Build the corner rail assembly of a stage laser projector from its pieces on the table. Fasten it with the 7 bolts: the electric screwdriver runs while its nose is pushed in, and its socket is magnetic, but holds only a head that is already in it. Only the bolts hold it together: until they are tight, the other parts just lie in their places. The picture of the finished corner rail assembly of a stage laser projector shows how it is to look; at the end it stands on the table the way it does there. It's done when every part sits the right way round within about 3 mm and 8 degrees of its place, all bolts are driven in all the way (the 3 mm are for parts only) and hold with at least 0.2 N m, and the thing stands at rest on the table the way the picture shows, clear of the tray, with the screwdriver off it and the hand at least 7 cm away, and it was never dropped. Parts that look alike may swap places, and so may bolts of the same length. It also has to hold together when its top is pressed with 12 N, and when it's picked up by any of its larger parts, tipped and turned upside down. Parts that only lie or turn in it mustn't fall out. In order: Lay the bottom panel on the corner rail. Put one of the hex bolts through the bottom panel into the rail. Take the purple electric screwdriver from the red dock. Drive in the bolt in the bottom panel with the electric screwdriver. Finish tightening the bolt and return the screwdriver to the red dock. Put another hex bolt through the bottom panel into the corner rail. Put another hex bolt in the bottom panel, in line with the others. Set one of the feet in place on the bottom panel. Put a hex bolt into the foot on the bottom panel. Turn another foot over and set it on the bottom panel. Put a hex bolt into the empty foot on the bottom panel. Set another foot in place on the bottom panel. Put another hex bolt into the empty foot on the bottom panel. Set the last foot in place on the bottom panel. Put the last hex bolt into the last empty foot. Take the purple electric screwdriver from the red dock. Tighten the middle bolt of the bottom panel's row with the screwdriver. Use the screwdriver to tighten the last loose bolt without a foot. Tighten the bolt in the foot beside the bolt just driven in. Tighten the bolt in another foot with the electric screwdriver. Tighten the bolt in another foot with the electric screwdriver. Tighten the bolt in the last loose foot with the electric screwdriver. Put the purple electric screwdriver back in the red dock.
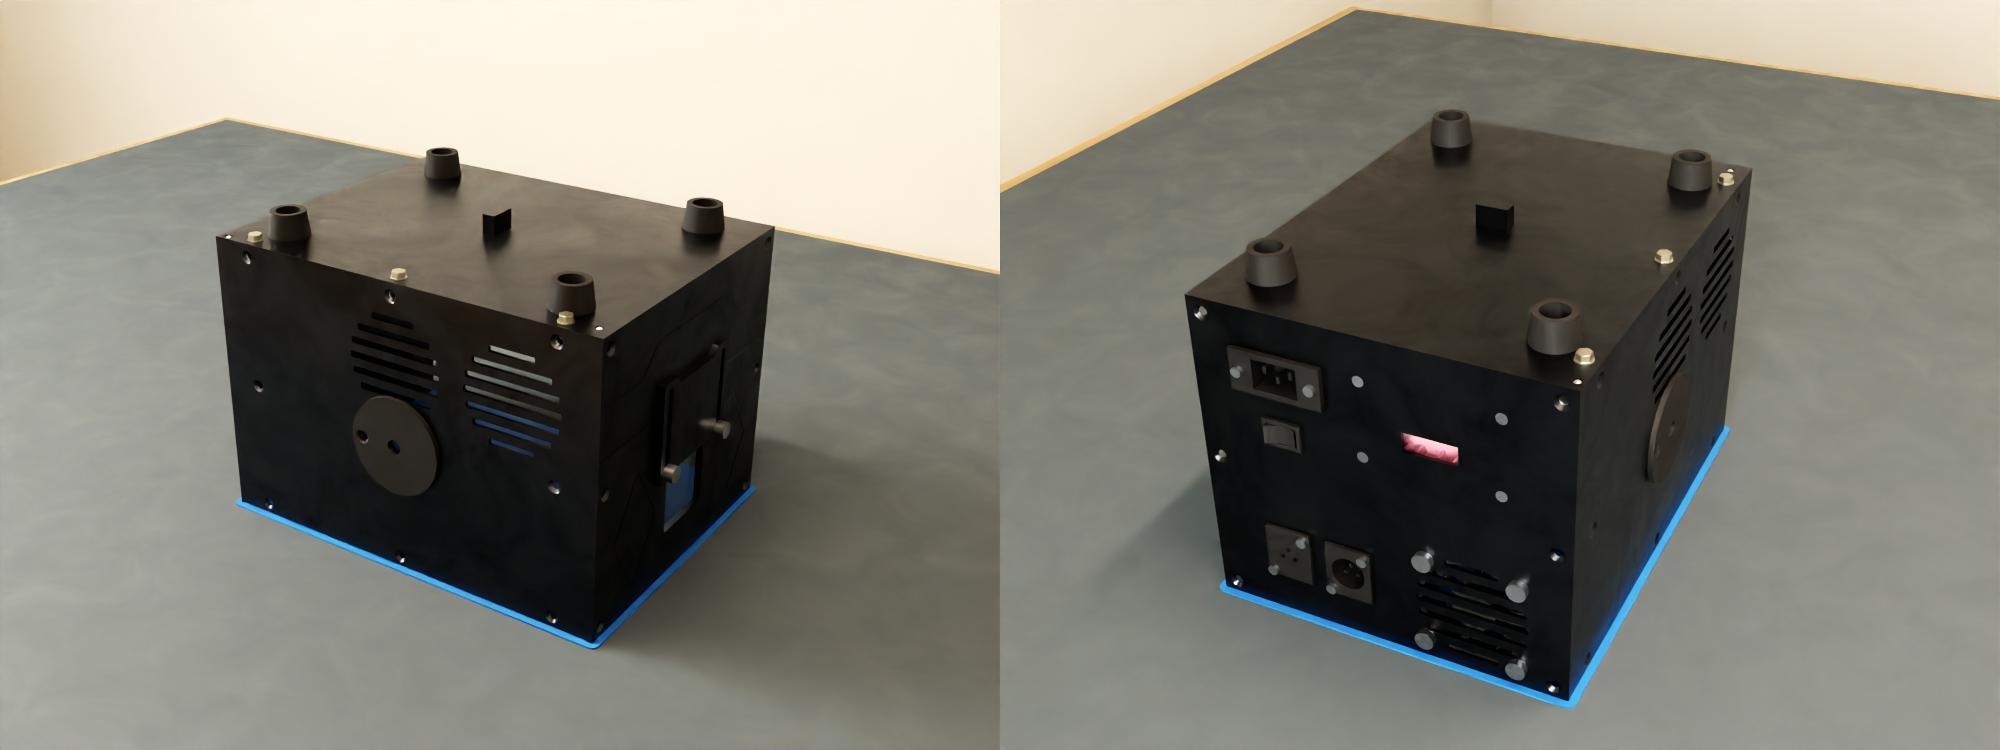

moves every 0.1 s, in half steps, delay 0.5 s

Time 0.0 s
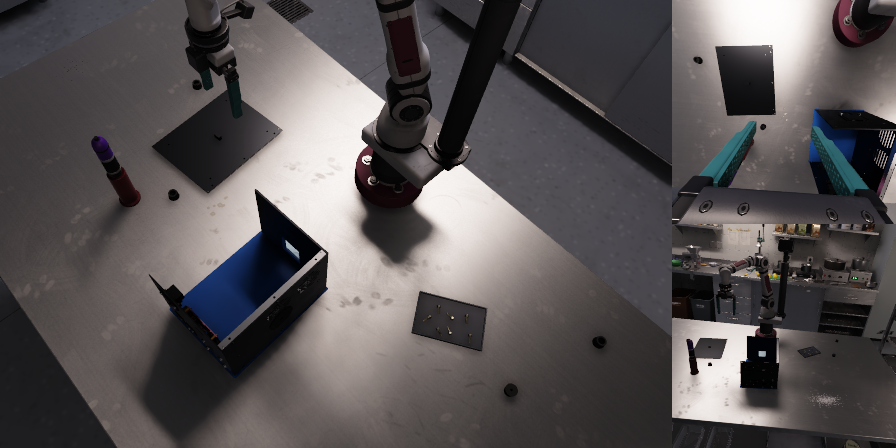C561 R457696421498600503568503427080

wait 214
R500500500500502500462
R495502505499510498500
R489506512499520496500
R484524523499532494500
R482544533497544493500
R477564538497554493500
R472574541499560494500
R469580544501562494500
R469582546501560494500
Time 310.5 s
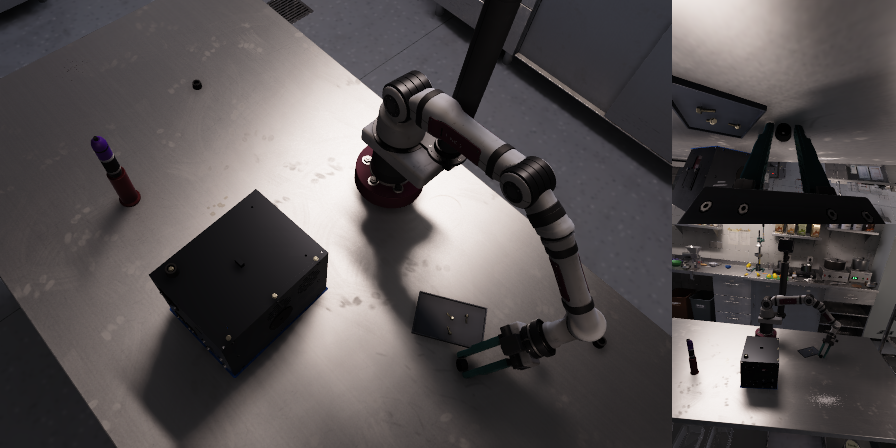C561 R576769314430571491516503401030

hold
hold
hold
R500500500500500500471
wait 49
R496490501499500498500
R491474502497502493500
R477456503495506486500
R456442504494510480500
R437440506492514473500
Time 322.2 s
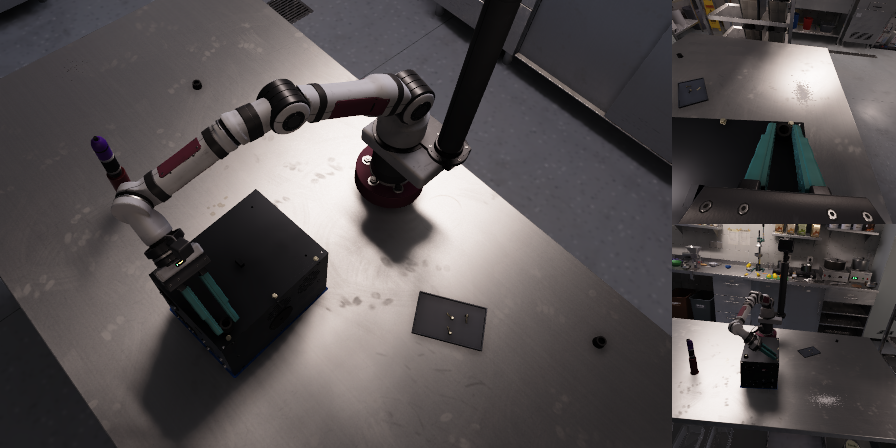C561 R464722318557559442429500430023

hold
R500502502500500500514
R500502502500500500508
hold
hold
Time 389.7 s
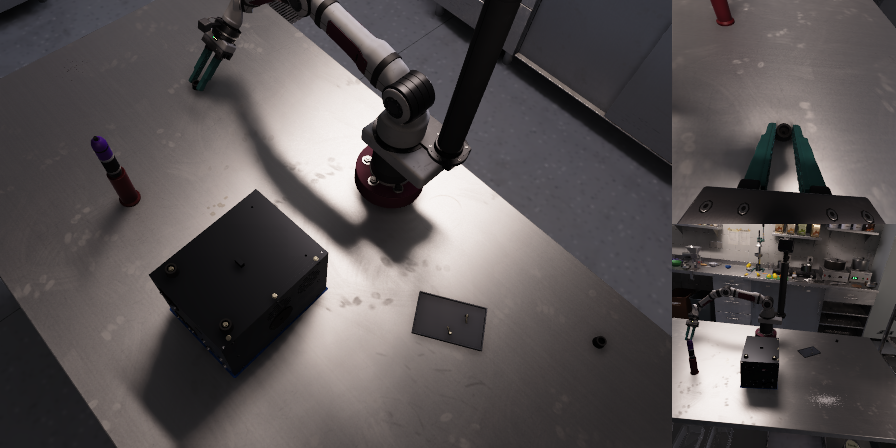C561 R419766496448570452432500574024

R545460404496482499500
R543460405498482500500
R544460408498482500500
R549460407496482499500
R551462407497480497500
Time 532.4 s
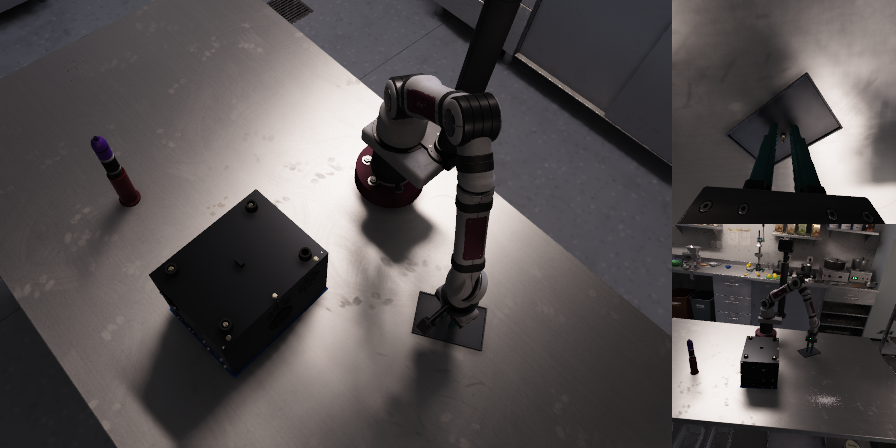C561 R570769339513599506446502584022

R500474500
R500482500
R500494500
hold
hold
hold
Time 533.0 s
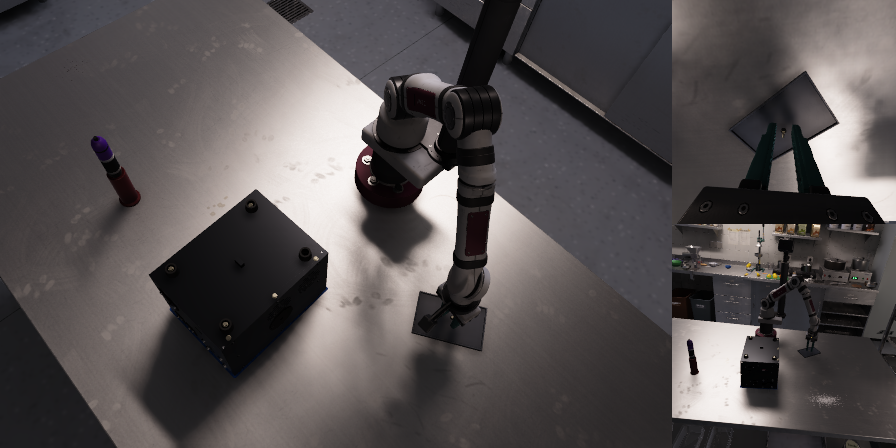C561 R570765339513599505446502584022

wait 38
R500502500500500500495
R501512502
R503522505
R503524503
R504520501
R502516499
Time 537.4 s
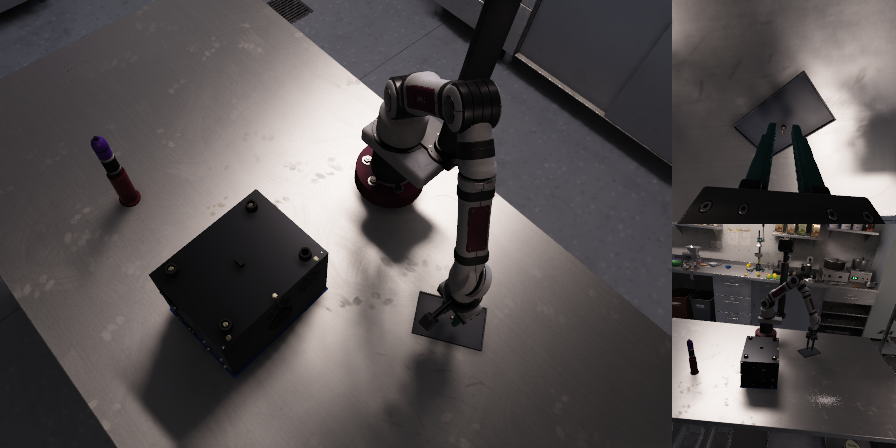C561 R570763339513599506446502584022

R502514500
R500508500
hold
hold
hold
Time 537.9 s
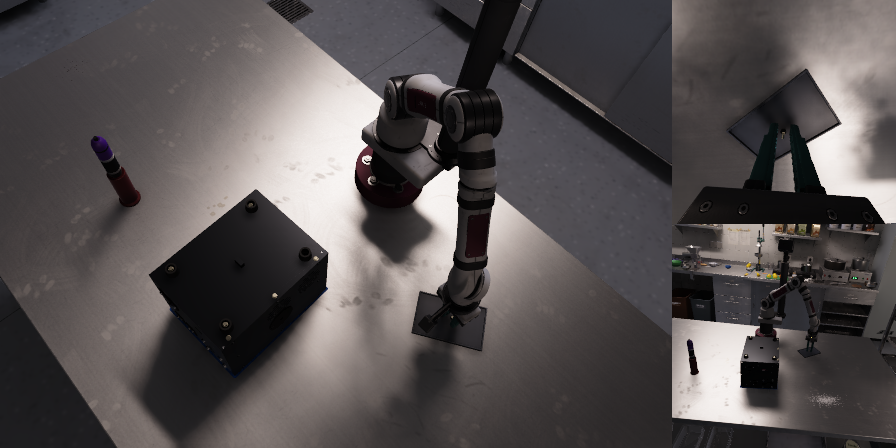C561 R571769340513599506446502584017

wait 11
R500504500500500500483
hold
hold
hold
hold
hold
hold
hold
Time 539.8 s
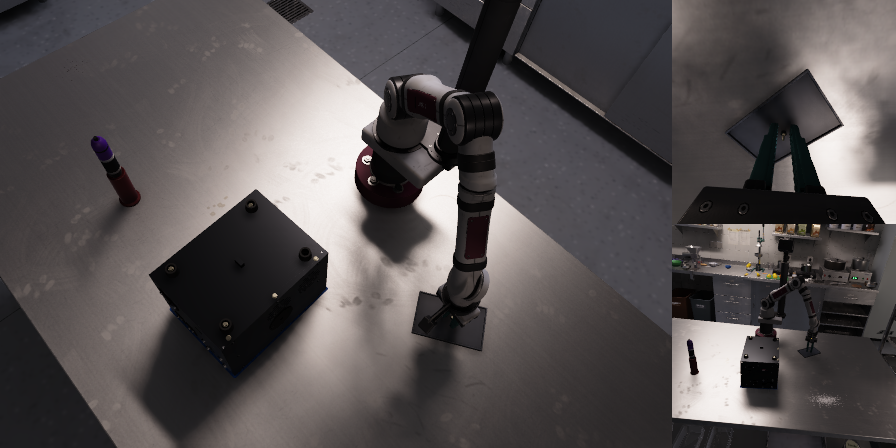C561 R571769340513599505446502584009

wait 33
R496496501500500502500
R492480500498504508500
R481458495498508516500
R463442493496512524500
R445430491497514530500
R432424490496518536500
R427422489494520542500
R425426486493522548500
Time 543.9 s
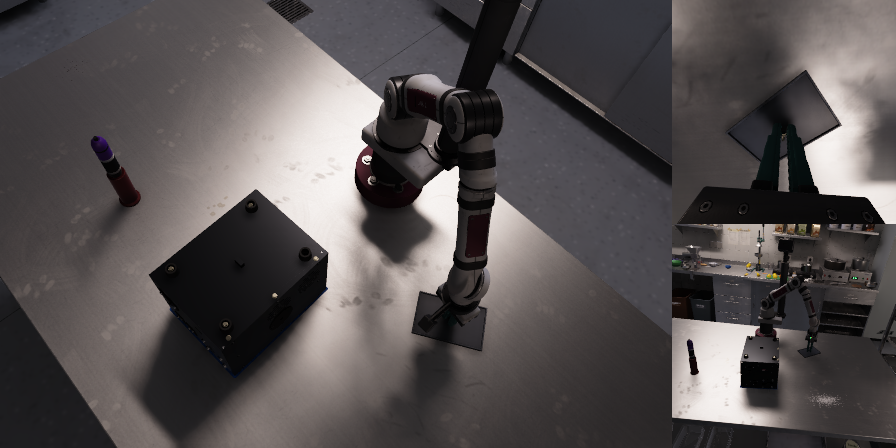C561 R570767340511599504447502585009

R423428488494522550500
R419430493494524552500
R414432500491524553500
R409430503491526553500
R406430509491526555500
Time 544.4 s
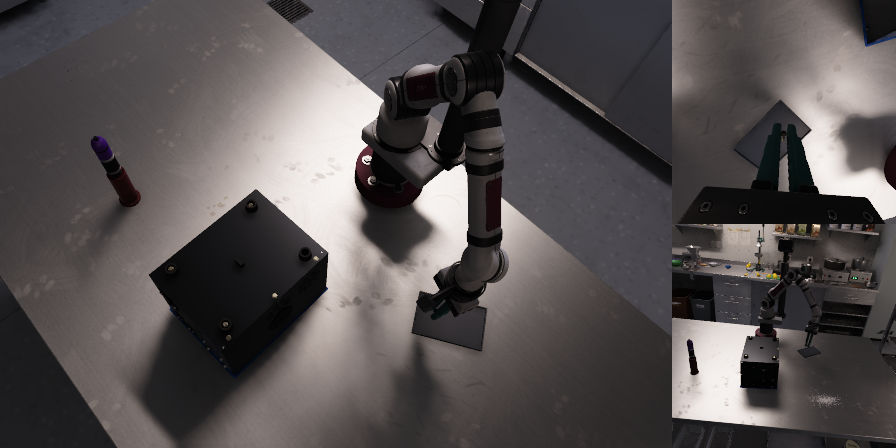C561 R555747337481598499462493592009

R406432515493526556500
R407436521493526556500
R410440524493526556500
R415446527491526553500
R423454529493522548500
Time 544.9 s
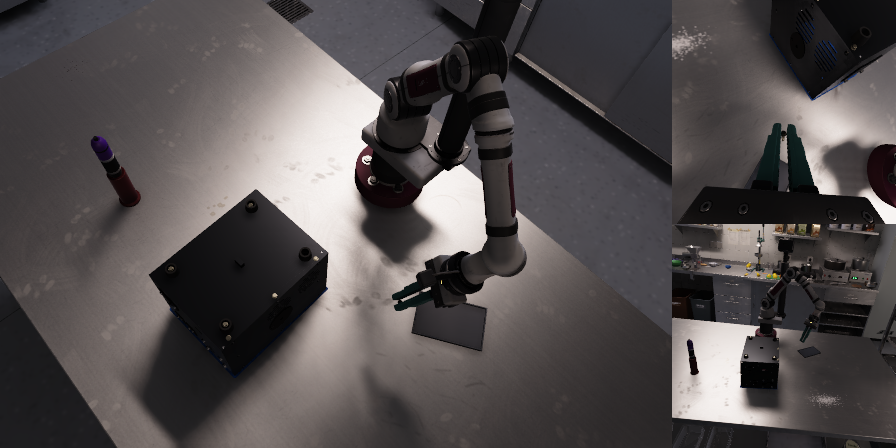C561 R536731336445584500484489598009

R438472527495518540500
R461494517497514528500
R479506509498508516500
hold
R498500501500500502500
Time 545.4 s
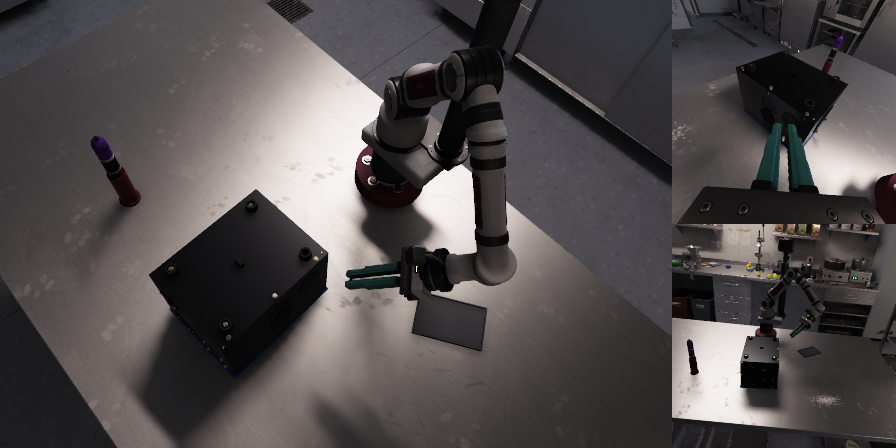C561 R511714342413548512513498599009

hold
hold
hold
hold
hold
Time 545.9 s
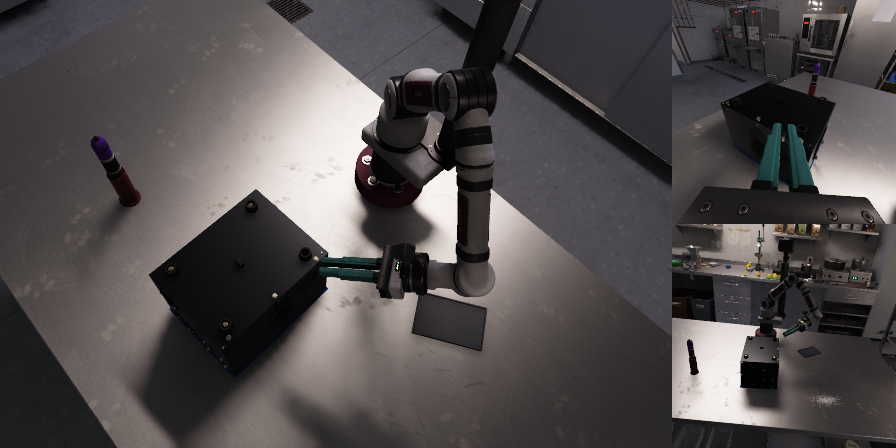C561 R503712345407533518521503598009

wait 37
R494502507
R484502517
R475504529
R470508538
R471512543
R476514540
R481518528
R489520512
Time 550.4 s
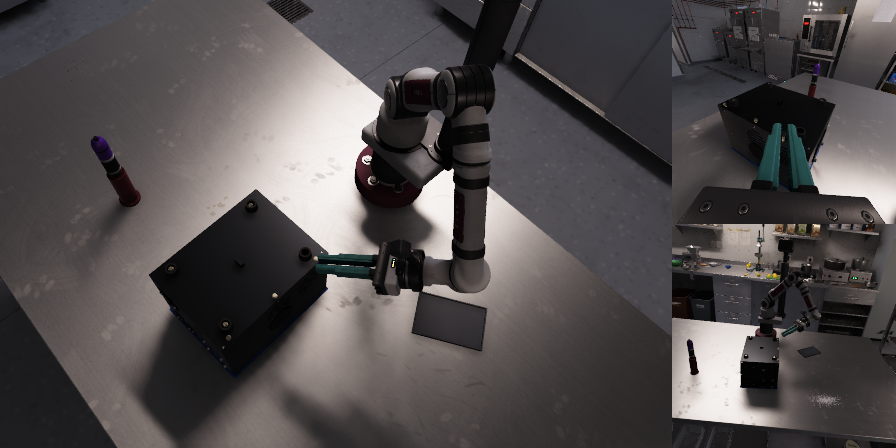C561 R500712348407532518520503598009

R495518503
R498514500
hold
hold
hold
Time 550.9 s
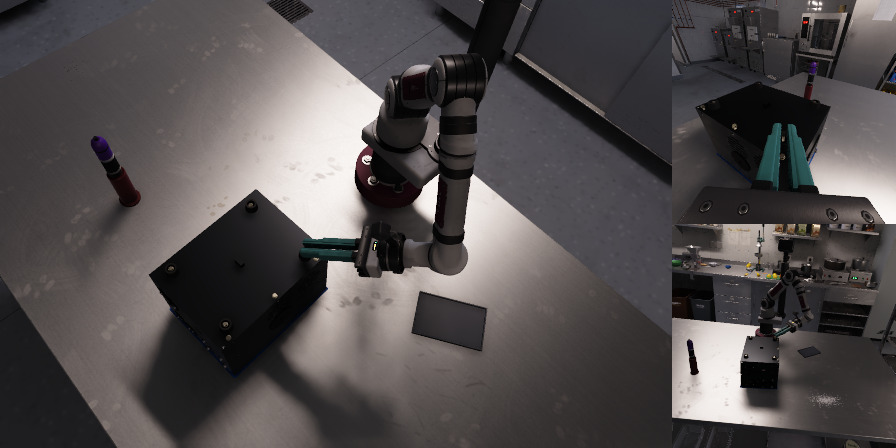C561 R495716356407532518520503598009

hold
hold
hold
hold
hold
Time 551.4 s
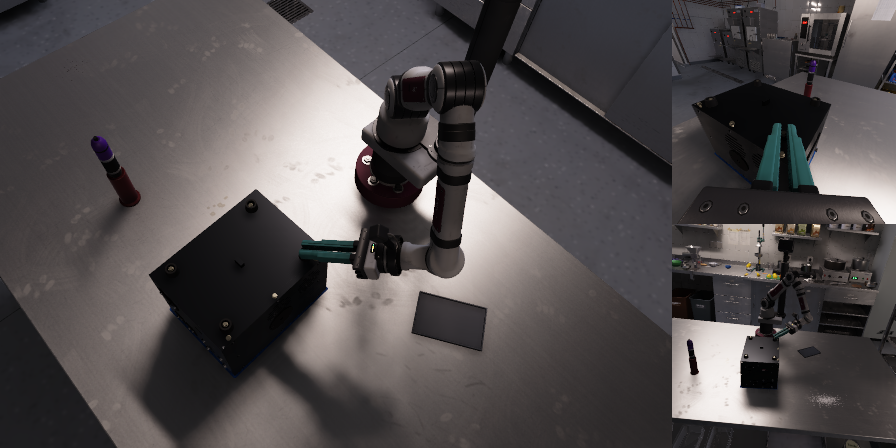C561 R494718356407532519521503598009

hold
R502504499
R504502499
R508502500
R508502502
hold
R501500502
R500500502
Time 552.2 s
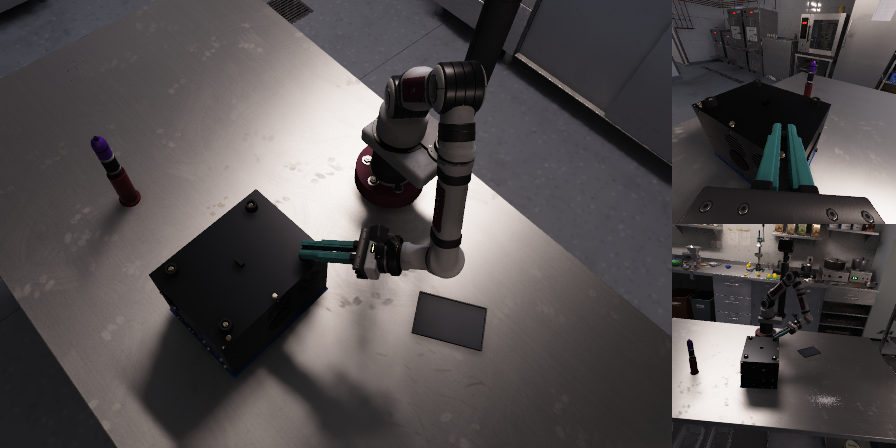C561 R495718356407531519521503598009

R498500501
R498500501
R498500501
R498502500504500501500
R500502498506500499500
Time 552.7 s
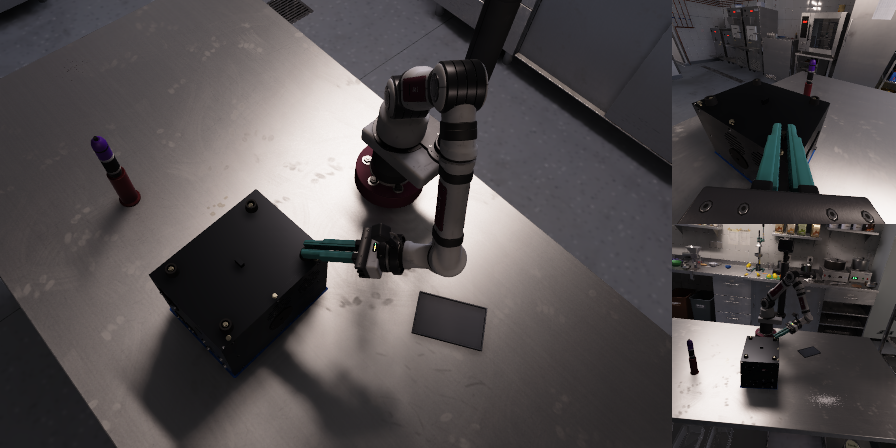C561 R495718357407532518520503598009

R502502499507500497500
R502502499
hold
hold
hold
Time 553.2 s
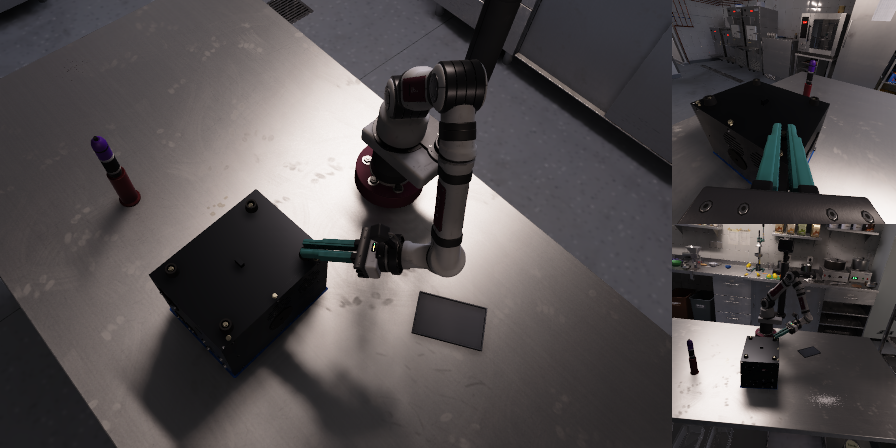C561 R495718357407532519521501598009

hold
hold
R500500500500500500523
hold
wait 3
R498504501
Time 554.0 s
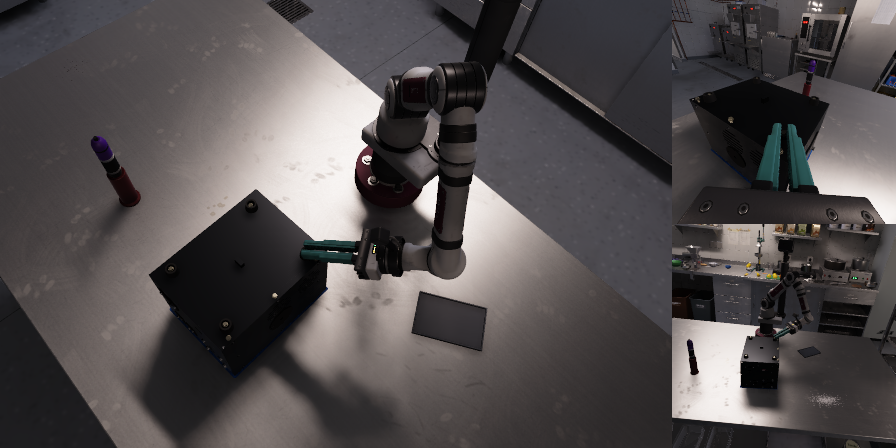C561 R495719356407532520521499598009

R495508503
R497508503
hold
R500502500
hold
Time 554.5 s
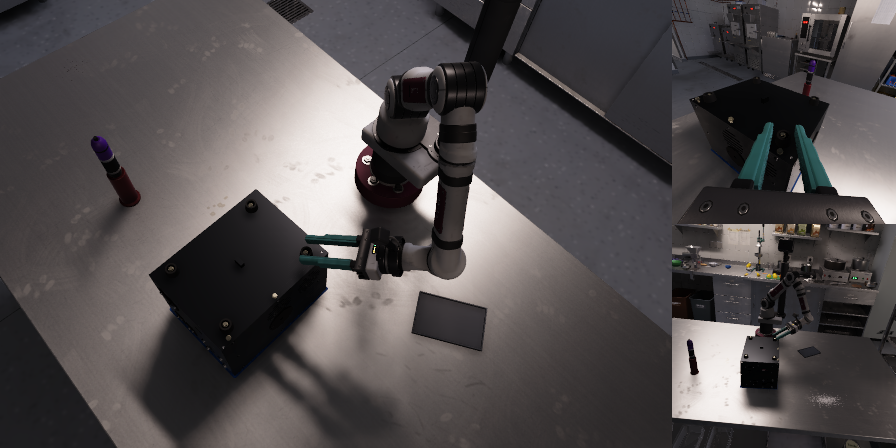C561 R495719356407532520521499598032

hold
hold
hold
hold
hold
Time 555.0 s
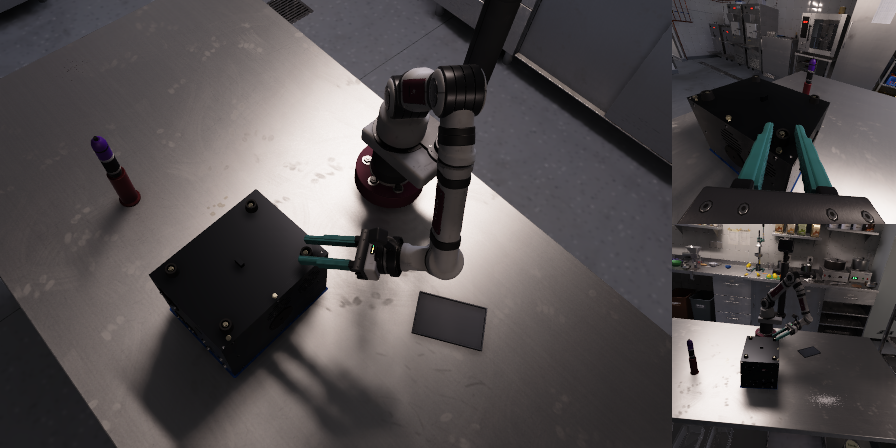C561 R495720357407532520521499598032

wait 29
R500500500500500500469
hold
hold
hold
hold
R500500498
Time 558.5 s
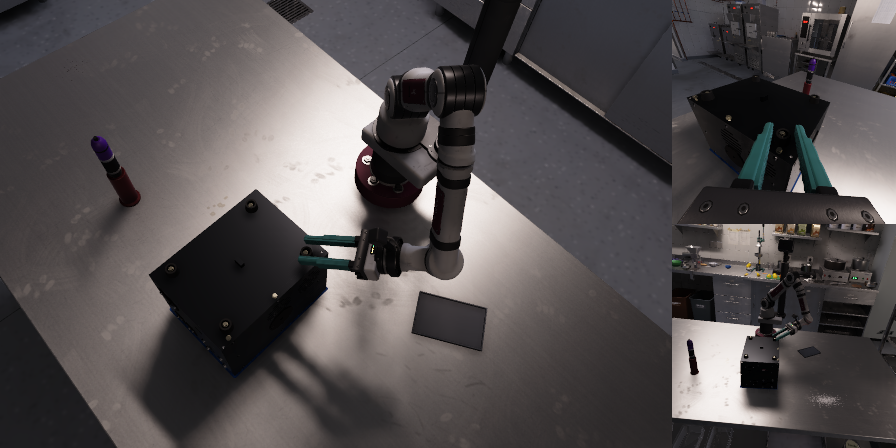C561 R495720357407532520521499598032

hold
R498500500
hold
R496500499
hold
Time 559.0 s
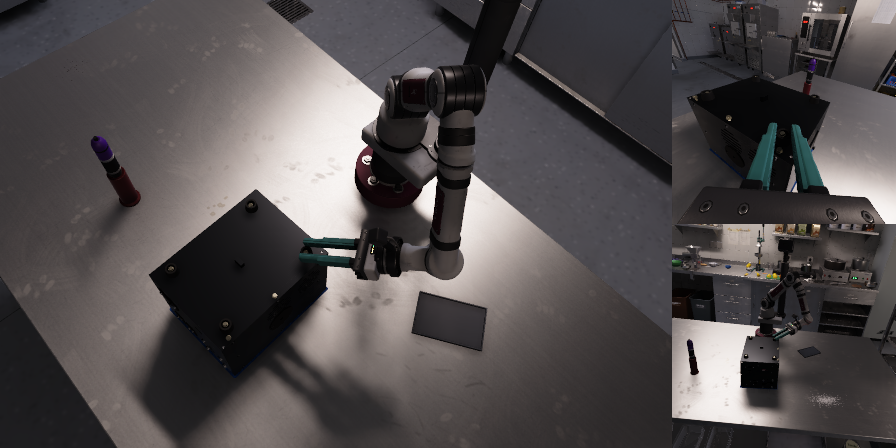C561 R495720357407532520521499598021

R497500497
R499498496
R501500496
R505500497
R506500501
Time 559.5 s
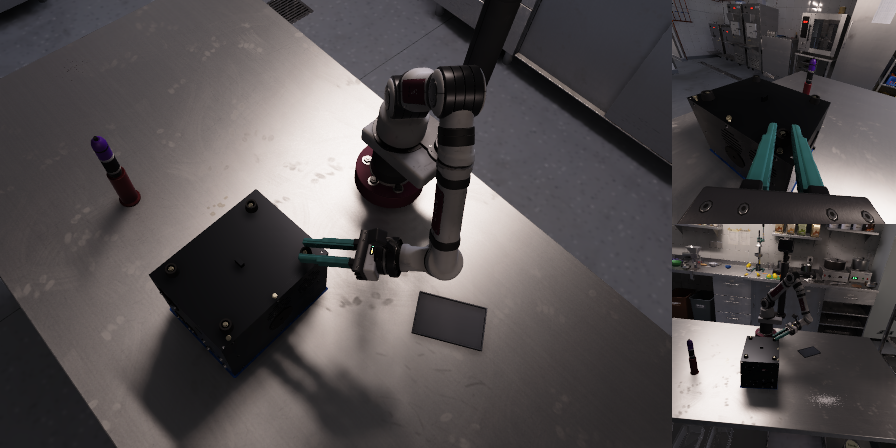C561 R494720357408532520521499598021

R503498503
R501498504
R499500504
hold
R498500501
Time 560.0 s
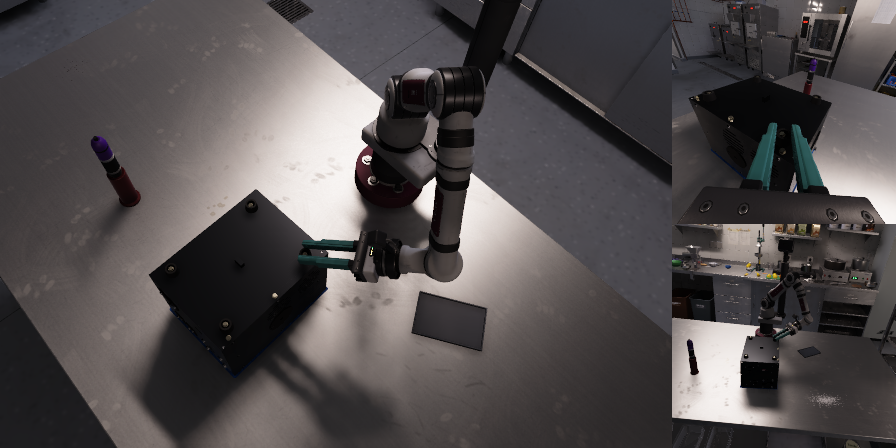C561 R495720356407532520521499598021

R496500499
hold
R500500498
R503500497
hold
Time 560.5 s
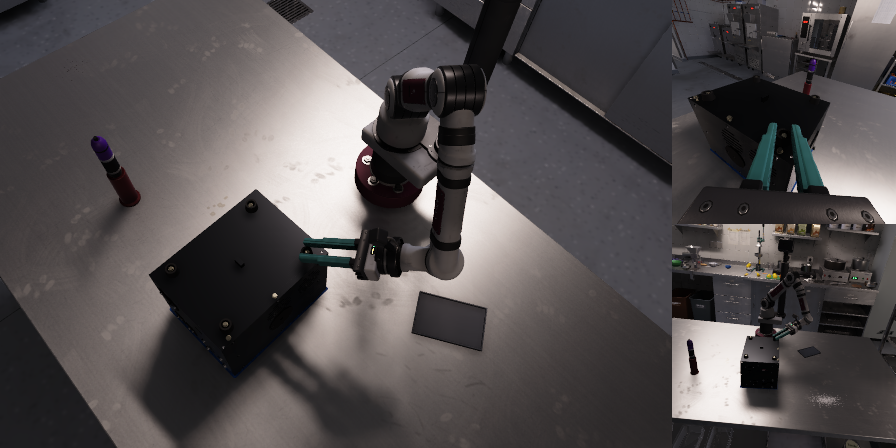C561 R495720357407532520520499598021

R500502500
R498502500
hold
hold
R500500500
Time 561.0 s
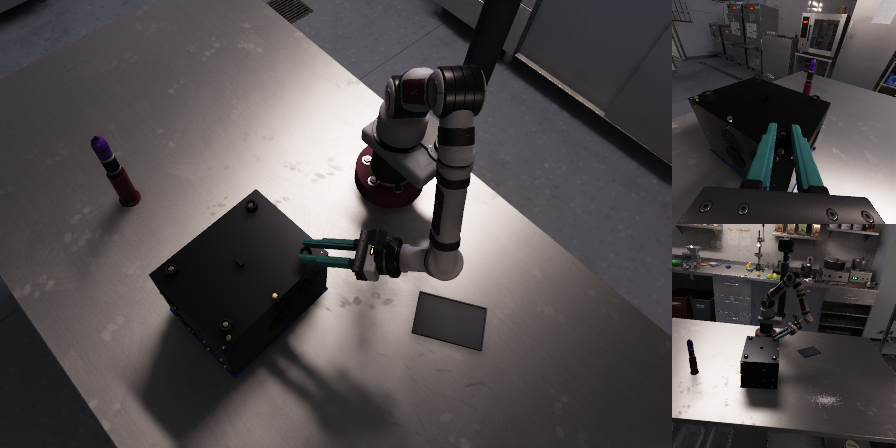C561 R495720356407532520521499598021

hold
hold
hold
hold
hold
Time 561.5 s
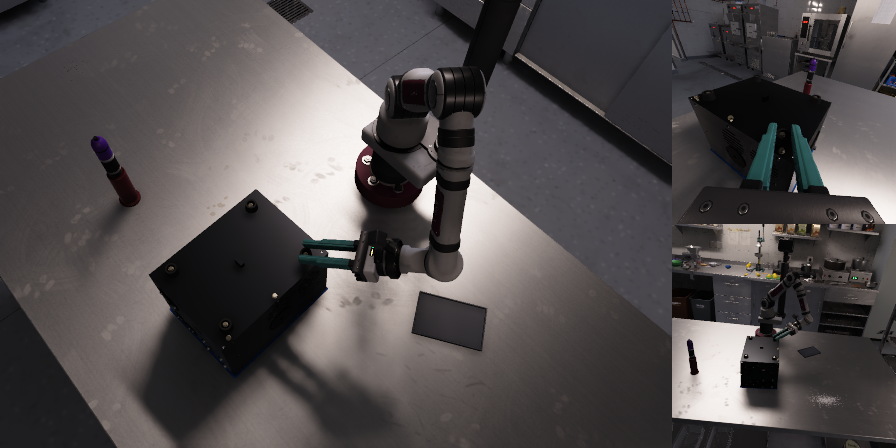C561 R495720356407532520521499598021

hold
hold
hold
hold
hold
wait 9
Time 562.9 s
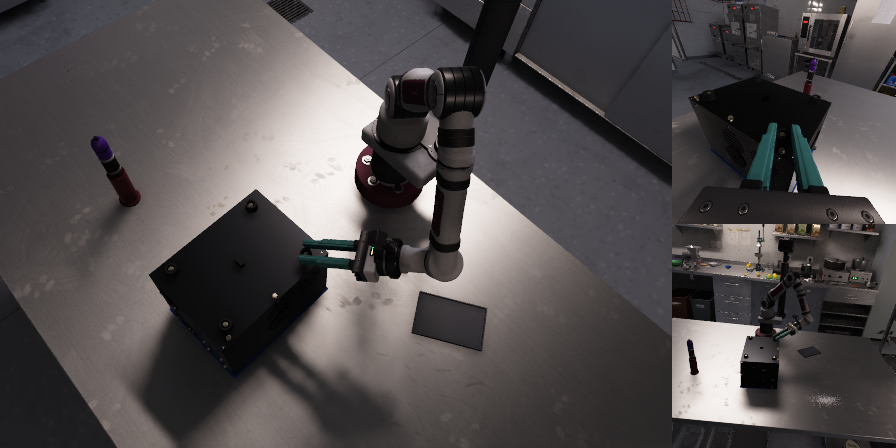C561 R495720356407532520521499598021

hold
hold
hold
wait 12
R500498502
R498498501
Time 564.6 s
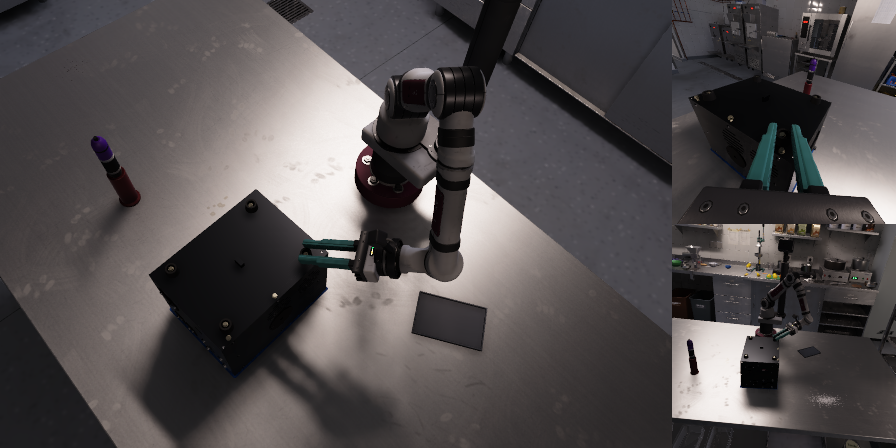C561 R495720356407532520521499598021

R497498503
R497500503
R495500503
R494500501
hold
R495502497
R497502495
R499502496
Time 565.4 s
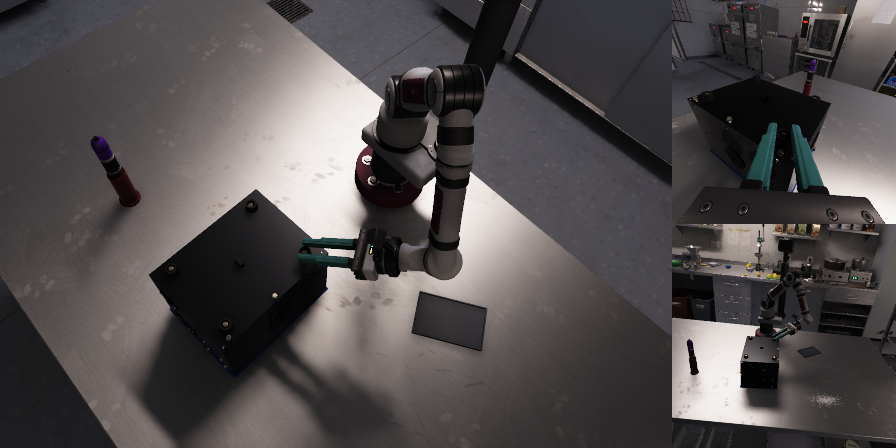C561 R494720357408533520520499598021

R500502498
hold
R504500501
R505500503
R503500505
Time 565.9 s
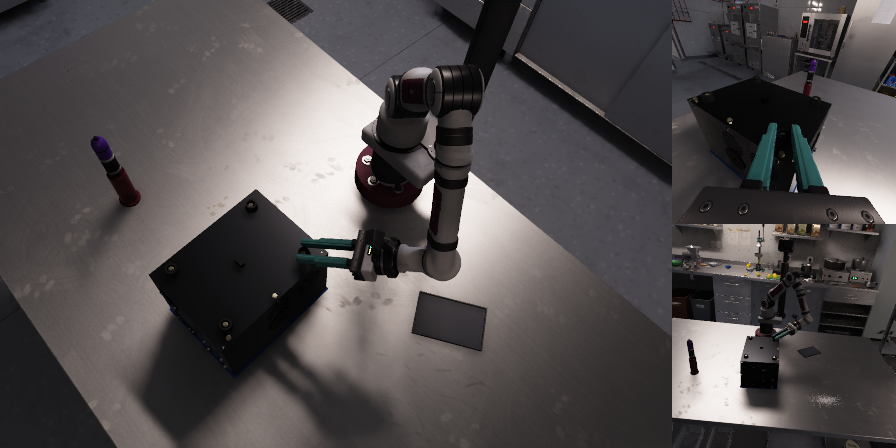C561 R493720356408532520521499598021

R499500506
R497500503
R496500501
R496500499
R497500497
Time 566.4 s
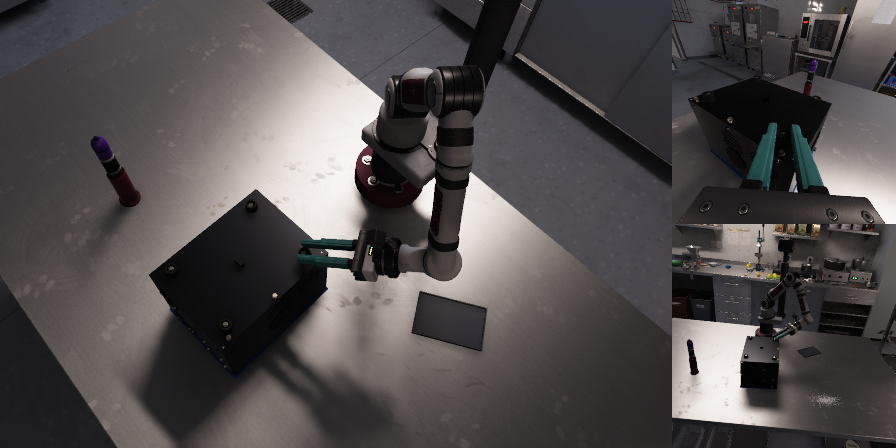C561 R494720356407532520520499598021

hold
R499502498
hold
hold
hold
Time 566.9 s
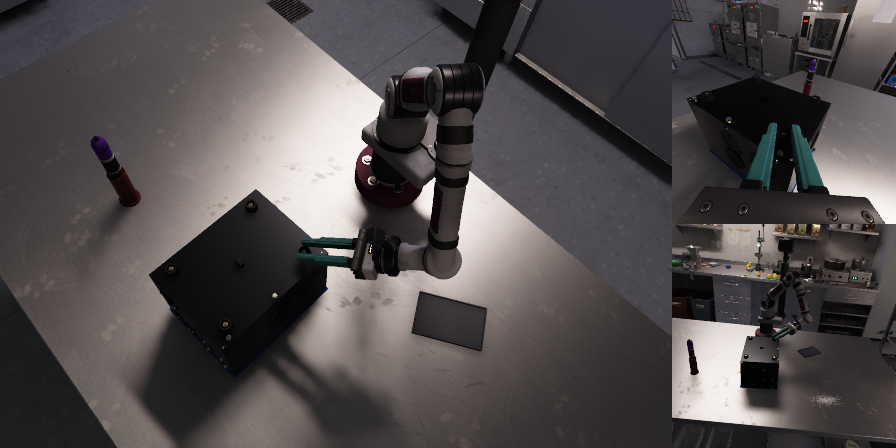C561 R494720357408533520521499598021

hold
hold
hold
hold
hold
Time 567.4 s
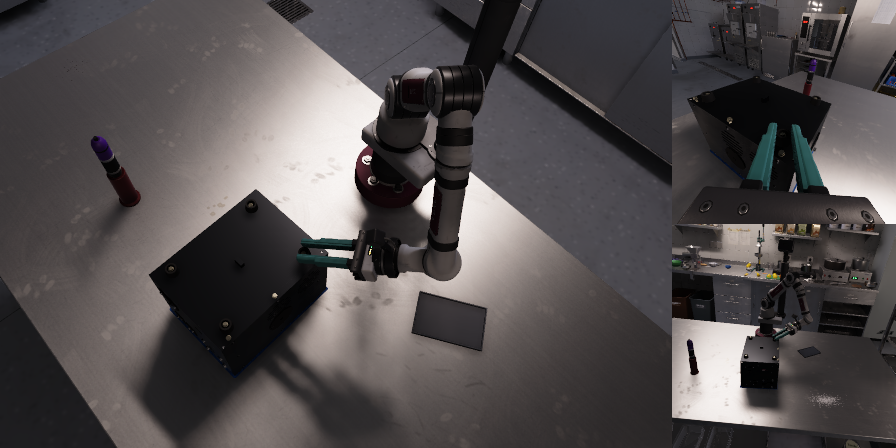C561 R494720356408532520521499598021

hold
hold
hold
hold
hold
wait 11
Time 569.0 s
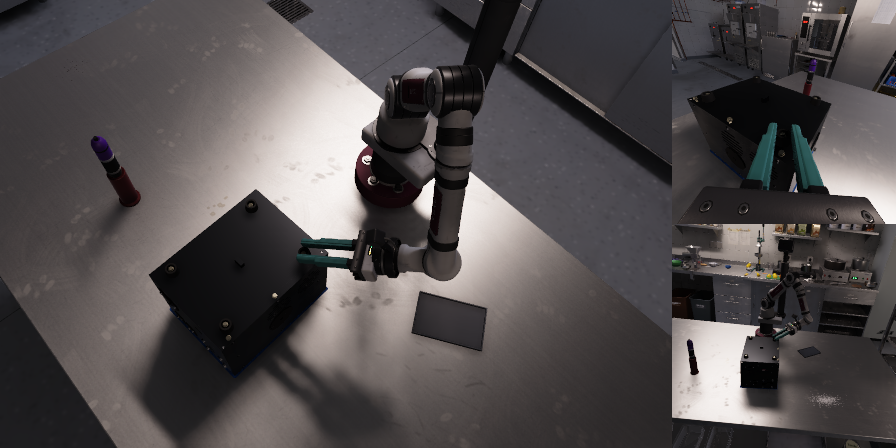C561 R494720356408532520521499598021

hold
hold
hold
hold
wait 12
R501500502
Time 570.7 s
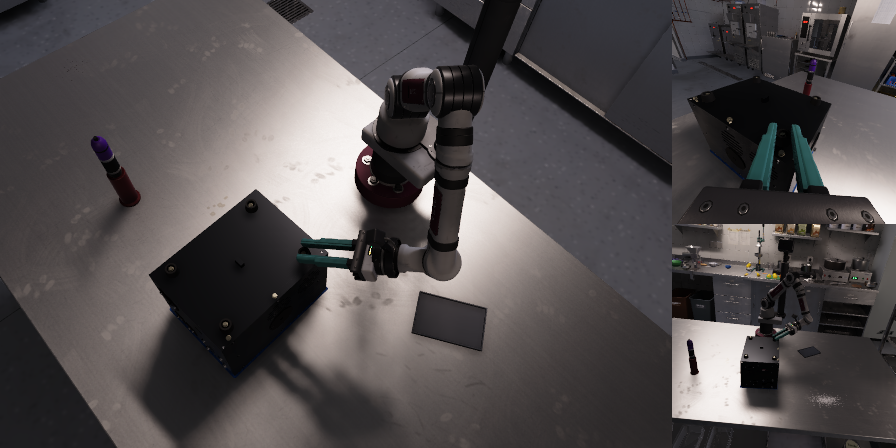C561 R494720356408532520521499598021

hold
R500498500
R499498498
R499500496
hold
R503502497
R505502497
hold
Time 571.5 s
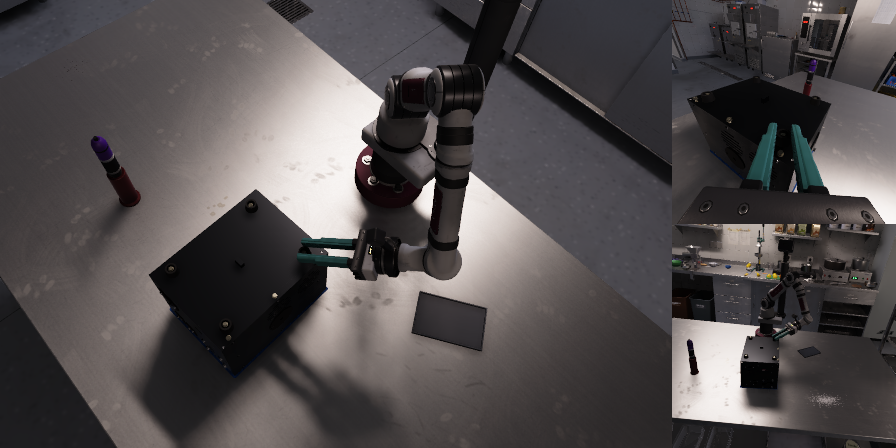C561 R494719356408533520521499598021

R504502499
R502502500
R501502502
R500502502
R498502501
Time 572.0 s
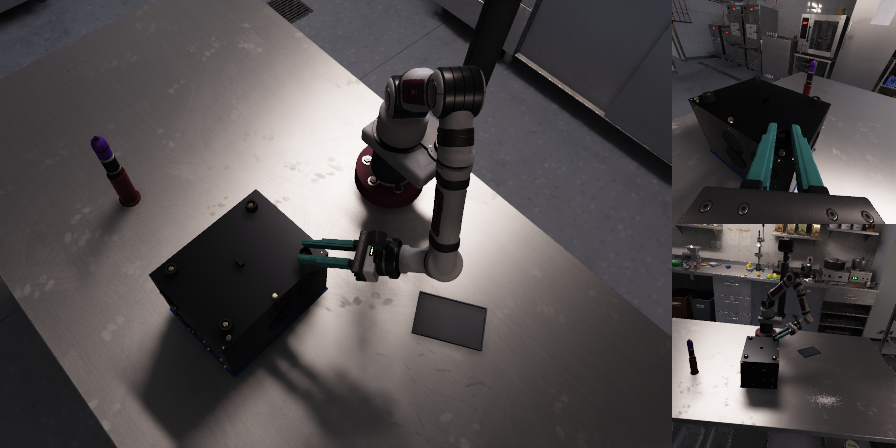C561 R494719356407532520521499598021

R496502499
R496500499
R497500497
R499500496
R500498498
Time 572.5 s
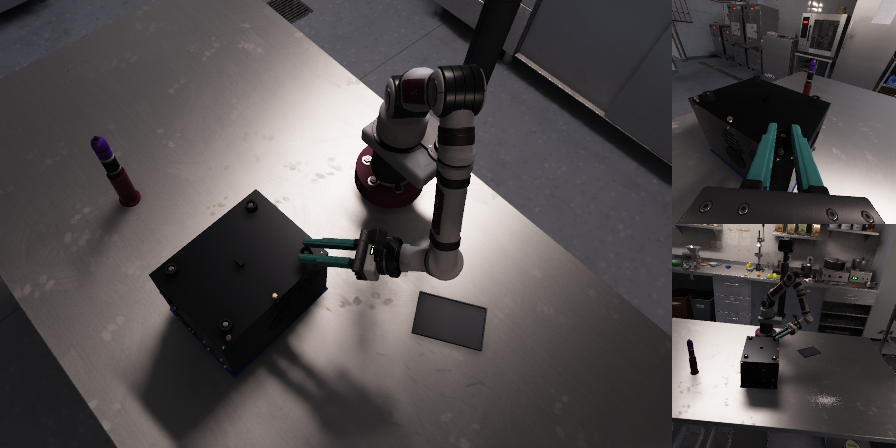C561 R494720356407532520521499598021

hold
R500500500
R500502498
hold
hold
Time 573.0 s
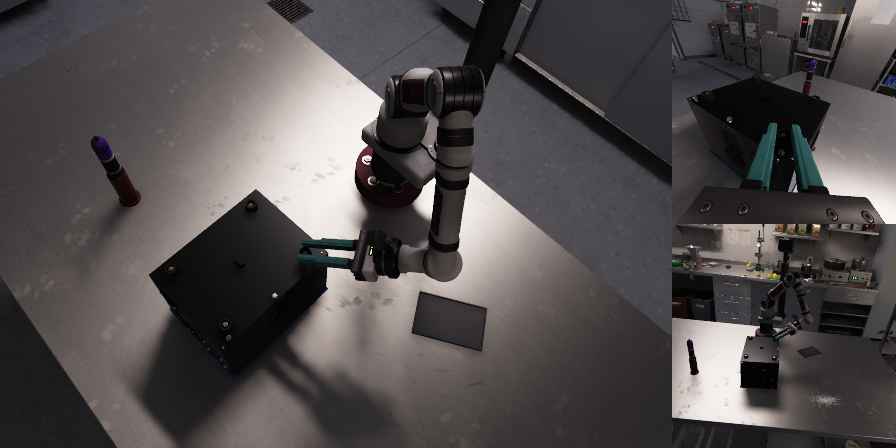C561 R494720356408532520521499598021

hold
hold
hold
hold
hold
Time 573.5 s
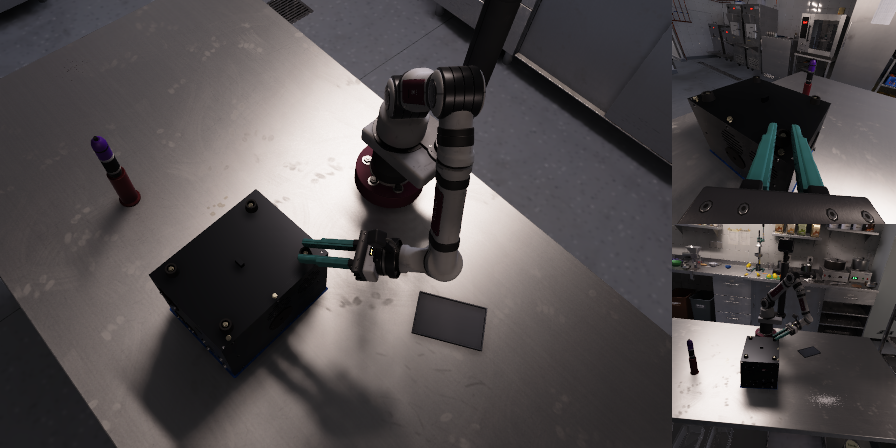C561 R494720356407532520521499598021

hold
hold
hold
hold
hold
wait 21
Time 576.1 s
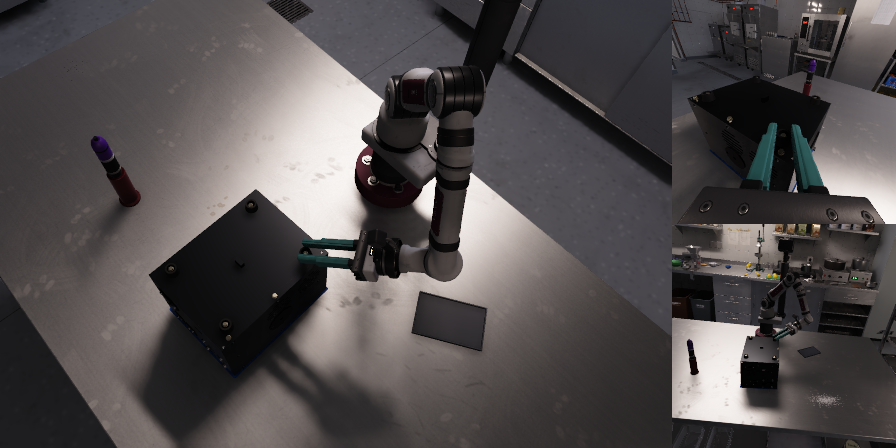C561 R494720356407532520521499598021

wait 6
R498500500
R498498500
R496498501
R494500501
R494502499
R495502497
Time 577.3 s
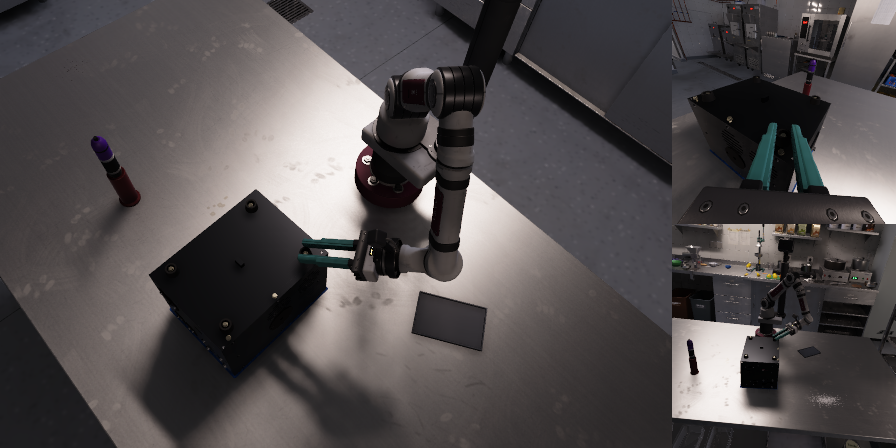C561 R494720356408532520521499598021

R497502495
hold
R501502494
hold
R503502497
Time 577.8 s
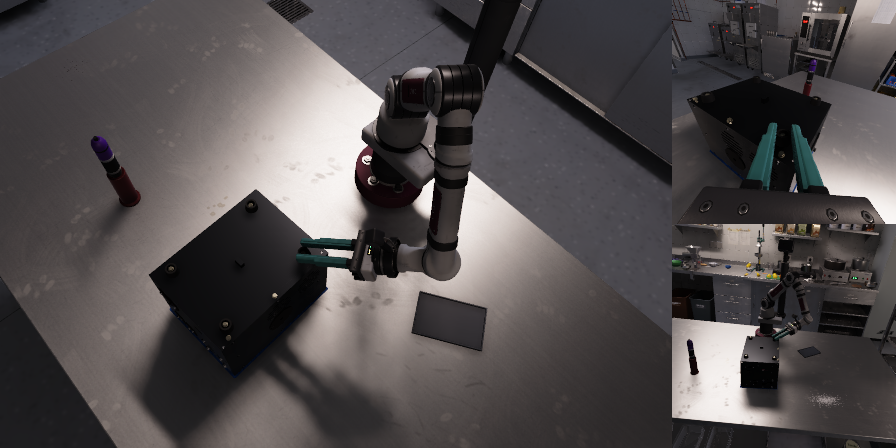C561 R493719356408533520521499598021

hold
R502502499
R500502500
R500502502
R498502501
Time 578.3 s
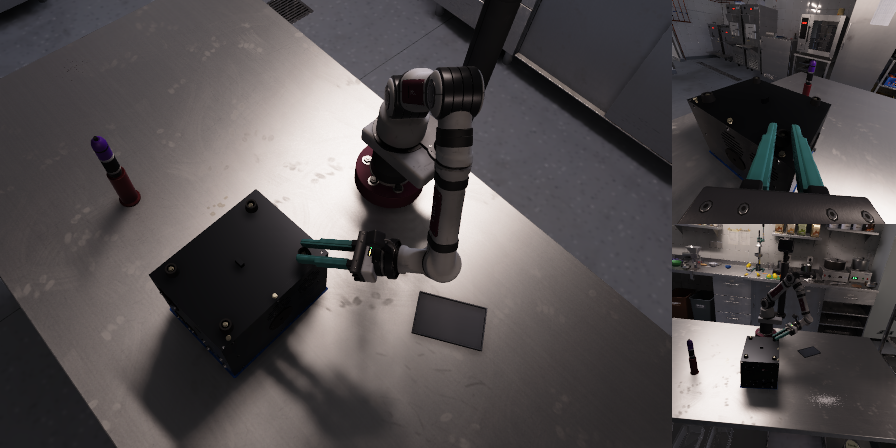C561 R494719356407532520521499598021

R496502501
R494502499
R499502498
hold
hold
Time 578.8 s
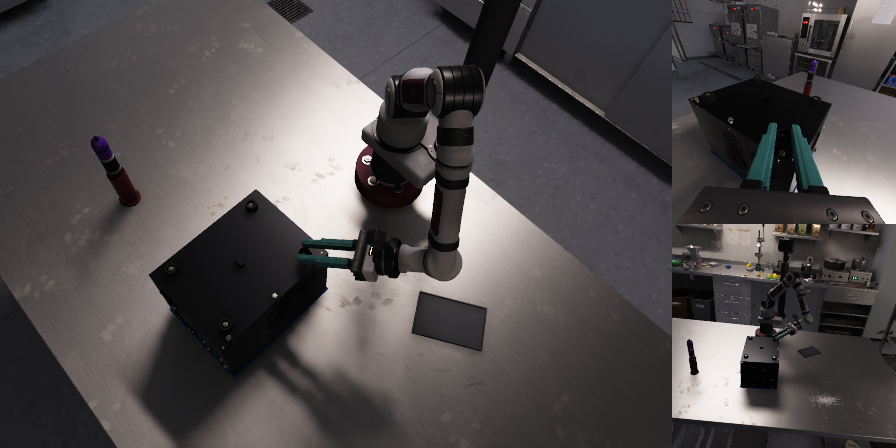C561 R494719356407532519520499598021

R500504498
hold
hold
hold
hold
